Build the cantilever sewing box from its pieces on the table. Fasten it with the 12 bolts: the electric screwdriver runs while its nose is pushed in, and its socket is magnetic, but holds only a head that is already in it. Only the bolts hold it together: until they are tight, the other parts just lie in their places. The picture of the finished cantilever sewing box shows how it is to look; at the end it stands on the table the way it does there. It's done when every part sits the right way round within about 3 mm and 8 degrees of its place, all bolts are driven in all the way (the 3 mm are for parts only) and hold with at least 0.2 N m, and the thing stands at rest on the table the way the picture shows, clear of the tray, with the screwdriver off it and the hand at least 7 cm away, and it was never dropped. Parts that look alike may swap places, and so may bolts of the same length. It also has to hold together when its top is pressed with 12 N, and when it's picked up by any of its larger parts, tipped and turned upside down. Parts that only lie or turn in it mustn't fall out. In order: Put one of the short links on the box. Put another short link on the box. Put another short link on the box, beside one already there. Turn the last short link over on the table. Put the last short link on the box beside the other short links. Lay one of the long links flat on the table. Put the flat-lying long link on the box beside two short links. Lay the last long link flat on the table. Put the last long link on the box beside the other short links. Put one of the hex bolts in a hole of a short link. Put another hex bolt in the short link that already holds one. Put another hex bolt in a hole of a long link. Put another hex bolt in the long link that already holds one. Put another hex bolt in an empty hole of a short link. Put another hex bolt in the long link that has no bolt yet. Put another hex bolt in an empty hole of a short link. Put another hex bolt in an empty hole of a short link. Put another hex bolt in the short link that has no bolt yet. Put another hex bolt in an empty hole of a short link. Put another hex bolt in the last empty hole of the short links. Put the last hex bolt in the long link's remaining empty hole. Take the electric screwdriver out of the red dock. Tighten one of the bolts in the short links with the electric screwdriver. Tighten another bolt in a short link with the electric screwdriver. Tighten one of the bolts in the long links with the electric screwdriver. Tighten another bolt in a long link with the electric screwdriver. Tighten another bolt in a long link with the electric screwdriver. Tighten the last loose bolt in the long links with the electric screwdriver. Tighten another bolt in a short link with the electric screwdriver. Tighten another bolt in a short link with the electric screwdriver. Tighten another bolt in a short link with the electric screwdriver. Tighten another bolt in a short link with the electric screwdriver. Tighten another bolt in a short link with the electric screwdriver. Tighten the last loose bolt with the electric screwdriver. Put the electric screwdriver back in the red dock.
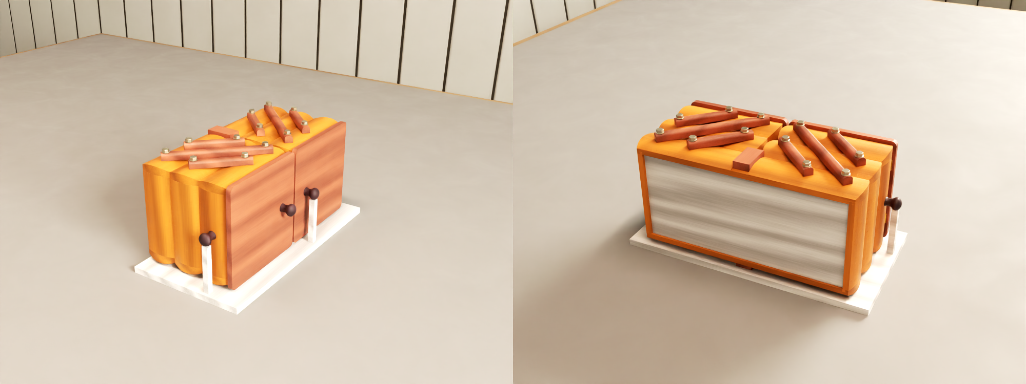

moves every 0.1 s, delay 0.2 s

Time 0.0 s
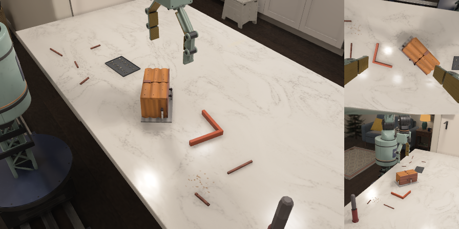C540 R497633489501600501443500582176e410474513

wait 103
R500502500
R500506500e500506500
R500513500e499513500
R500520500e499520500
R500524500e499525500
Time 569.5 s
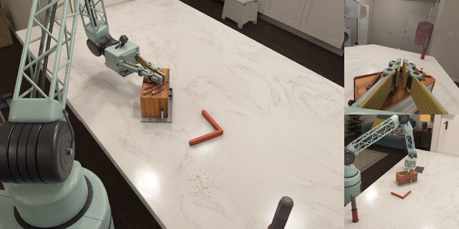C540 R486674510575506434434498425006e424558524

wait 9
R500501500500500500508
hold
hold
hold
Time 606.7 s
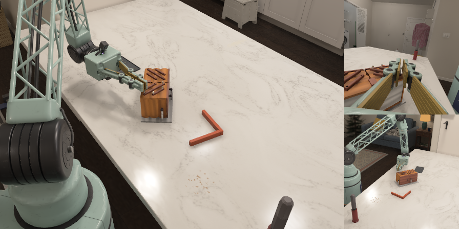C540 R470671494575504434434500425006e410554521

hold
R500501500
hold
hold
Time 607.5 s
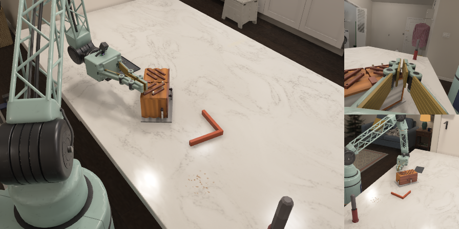C540 R470672494575504434434500425006e410554521

hold
hold
hold
hold
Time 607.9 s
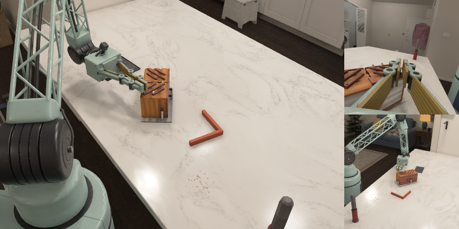C540 R470672494575504434434500425006e410554521

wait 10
R500501500
R500502500
R500502500
R500502500
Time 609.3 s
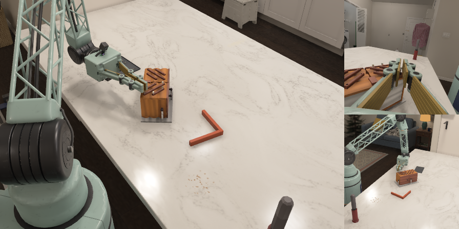C540 R470672494575504434434500425006e410555521

R500502500
R500502500
R500502500
R500502500
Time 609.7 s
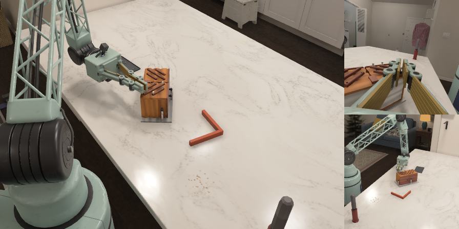C540 R470673494575504434434500425006e410555522

R500502500
hold
hold
hold
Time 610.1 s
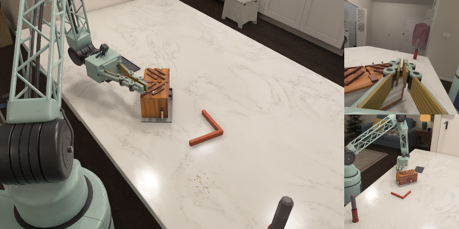C540 R470673494575503434434500425006e410556522

hold
hold
hold
hold
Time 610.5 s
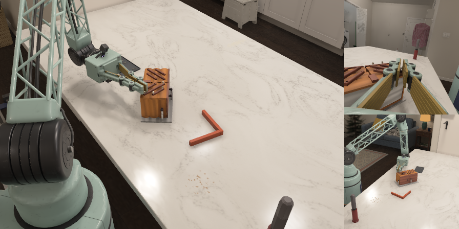C540 R470673494575503434434500425006e410556522

hold
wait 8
R500501500500500500508
hold
hold
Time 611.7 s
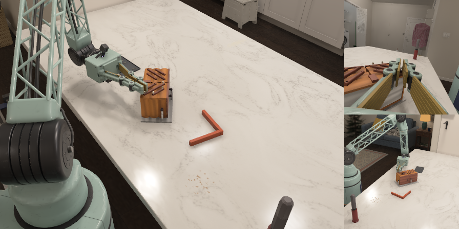C540 R470673494575503434434500425006e410556522

hold
hold
hold
hold
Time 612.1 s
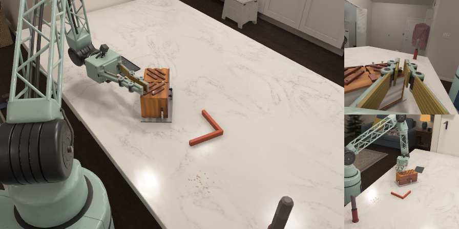C540 R470674494575503434434500425014e410556522

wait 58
R500499500
R500498500
R500496500
R499494500
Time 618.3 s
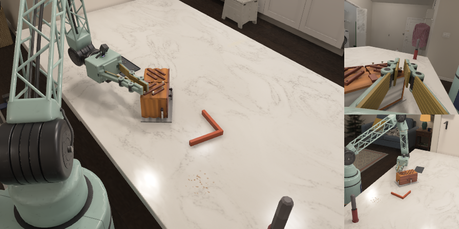C540 R470673494575503434434500425014e410556522

R499493502501501500500
R497492507504504500500
R495493512506506500500
R491494519509509500500
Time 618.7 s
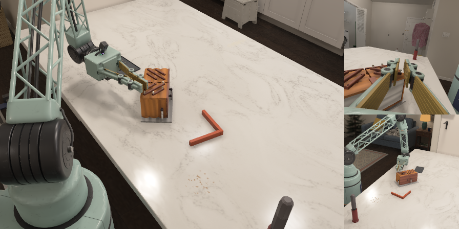C540 R469670496574505433432502426014e411553520

R488496524512512500503
R485499531516516500503
R483502536519518499503
R482505539520519499495
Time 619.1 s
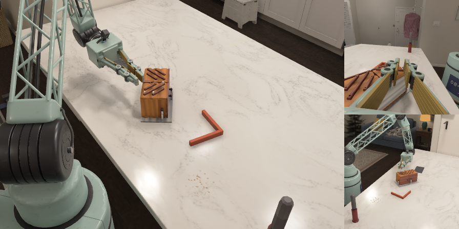C540 R464668506561518423421514440018e416548517

R481506538520519499494
R481508539521520500500
R481510539521520500500
R482511540521520500500
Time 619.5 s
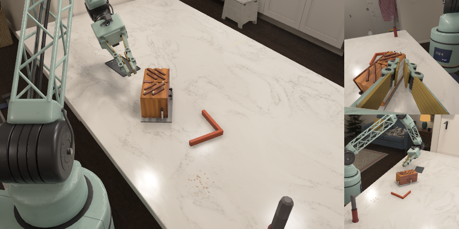C540 R457670521542538418410527466011e422546517

R480512540521520501500
R480512540522520501500
R480513539523520500500
R480514539523520501500
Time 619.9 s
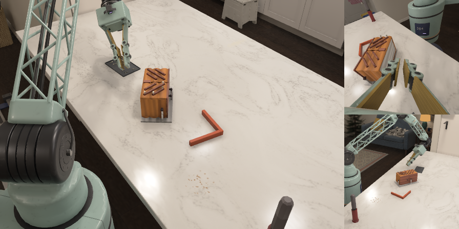C540 R448675540517564425405532506011e430543514

R480515540523520501500
R481515541523521501500
R480517541524520501500
R481518540524520501500
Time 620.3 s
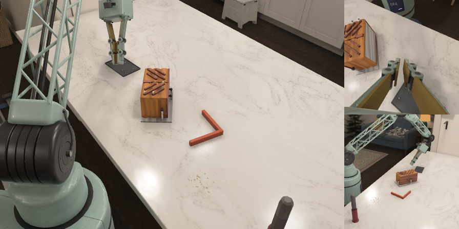C540 R441679554501582442411527537011e433539512

R481518539523519501500
R484519535521517501500
R487518528518514501500
R490515521514511501500
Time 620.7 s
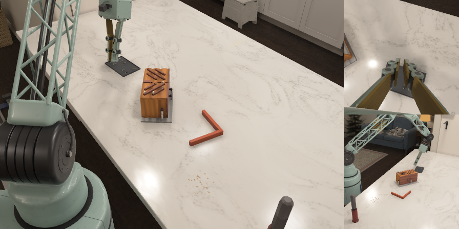C540 R433687571489595469425513565011e435534507

R493512515511508501500
R496509508
R499505503504502500500
R500503501
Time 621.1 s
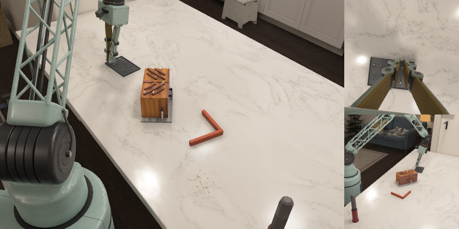C540 R429693579486598486435501576011e434531505

hold
hold
hold
hold
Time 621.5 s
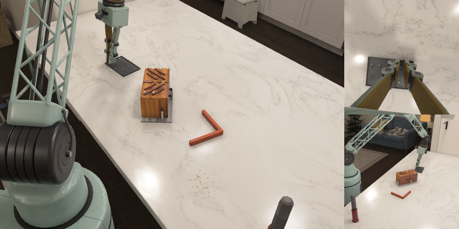C540 R429694579486598488436500577011e434531504

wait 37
R500501500
R500502500500499500500
R500503500
R500505500500498500500
R500506500500498500500
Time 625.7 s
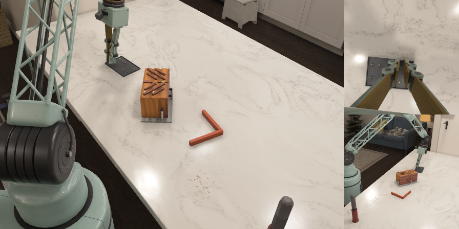C540 R429694579486598489436500576011e434531505

R500506501500498500500
R501505501
R501505500
R500504500
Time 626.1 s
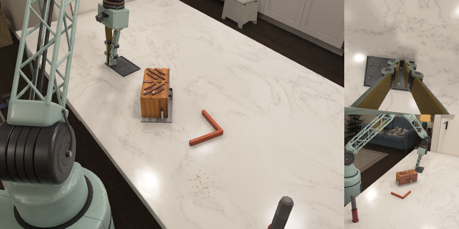C540 R429696580486598488433500574011e434533506

R500503500
R500502500
R500501500
R500501500
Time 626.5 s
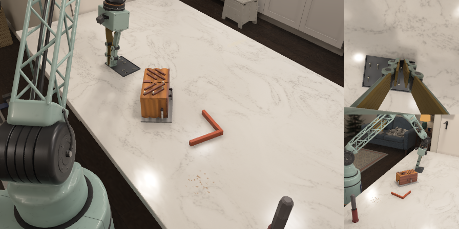C540 R429698580486598488433500574011e434533507

R500501500500500500496
hold
hold
hold
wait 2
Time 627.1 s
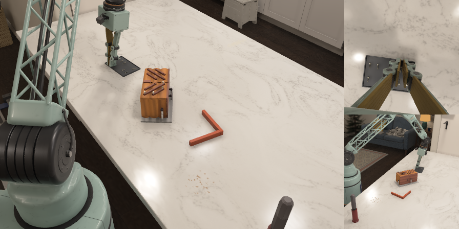C540 R429698580486598488433500575007e434533507

R500501500500500500497
hold
hold
hold
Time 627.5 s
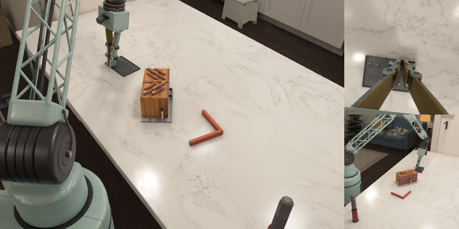C540 R429698580486598488433500575006e434533507

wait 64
R500500499
R500498499
R501494499499499500500
R502489497498498500500
R505483493496496500500
R508476488493493500500
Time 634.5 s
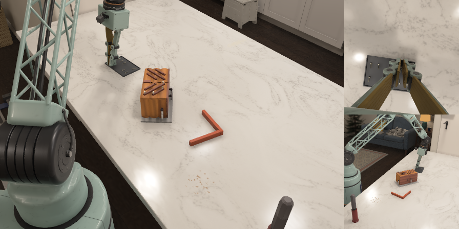C540 R430696579487598487432500574006e434532506

R512472482489490500500
R515470477485487500500
R519470472481484500500
R521471469478482500500
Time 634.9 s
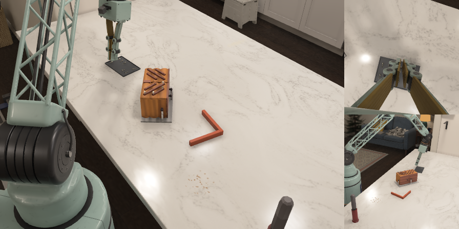C540 R433686573489596476425507565006e435530504

R523473467477481499500
R524476466476481499500
R524478465476480498500
R524481466476480498500
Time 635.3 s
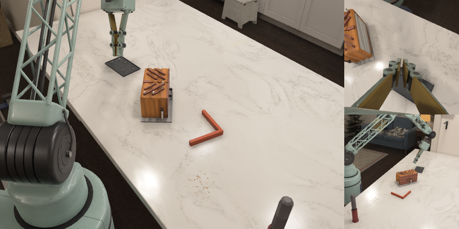C540 R444673559500584446410523536006e435535508

R523483466475480498500
R523486467475480498500
R522489467475480498500
R523490467476479498500
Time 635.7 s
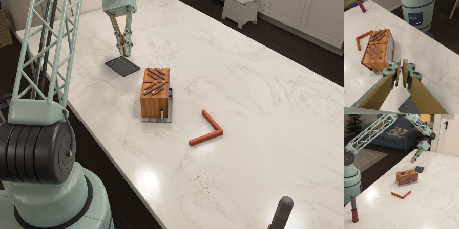C540 R454666544519565426404529501006e432541513

R524493467476479498500
R523495467477479497500
R523498469477480498500
R523499468477480498500
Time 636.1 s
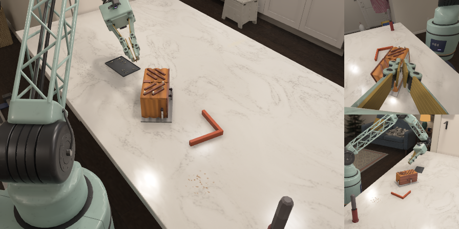C540 R464663530542540419410525465006e427546516

R523504469479480498500
R520508471481481499500
R517511476483484499500
R513512481487488499500
